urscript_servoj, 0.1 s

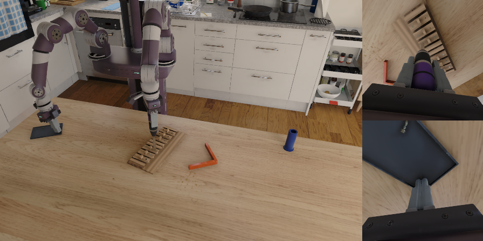R joints 19 39 50 66 25 30 -122, 452 -272 19, 3 21 -98, -99 16 0, 0. L joints 9 29 25 83 0 44 114, 492 262 186, 0 0 -100, -83 -55 0, 35. Torso joints 712. Base. Camera 1396 602 876, -79 -19 -58, -23 97 0
servoj([0.3237, 0.6735, 0.8711, 1.1600, 0.4346, 0.5152, -2.1228]) # right
rq_move(255) # right
servoj([0.1652, 0.4989, 0.4322, 1.4467, -0.0063, 0.7655, 1.9943]) # left
rq_move(160) # left
set_torso([0.712])
set_base([0.000, 0.000, 0.0000])

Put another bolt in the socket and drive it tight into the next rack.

servoj([0.3237, 0.6756, 0.8694, 1.1587, 0.4327, 0.5165, -2.1207]) # right
servoj([0.1669, 0.5068, 0.4356, 1.4440, -0.0061, 0.7571, 1.9925]) # left
rq_move(185) # left
set_base([0.000, 0.000, 0.0001])
